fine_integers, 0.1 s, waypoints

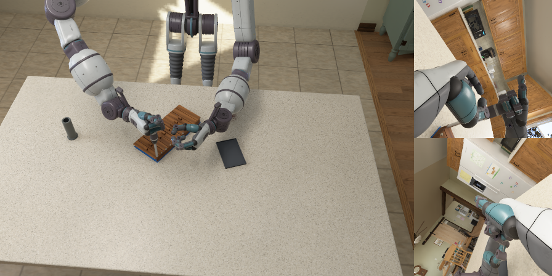R 724 0 249, -22 98 2, 98 22 -2, 0, tips 85 117 98, 32 44 79, 7 42 72. L 750 -2 182, 14 -97 18, -99 -13 7, 1, tips 24 -43 133, 27 -74 135, 8 -54 92. Base. Camera 1721 210 1376, -63 -4 -77, -8 100 1
72429,-28,24936,-10444,-12704,-10374,0,8462,11722,9841,3162,4398,7909,662,4244,7194,74962,-176,18181,12010,-9592,13437,62,2448,-4293,13332,2697,-7403,13511,805,-5387,9244,0,0,0

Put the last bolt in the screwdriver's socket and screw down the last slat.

72617,-71,24517,-10413,-12578,-10365,0,8343,11822,9829,3196,4620,7562,694,4650,6890,74954,-185,18193,12089,-9654,13410,71,2453,-4332,13366,2702,-7350,13525,798,-5392,9242,-2,4,0
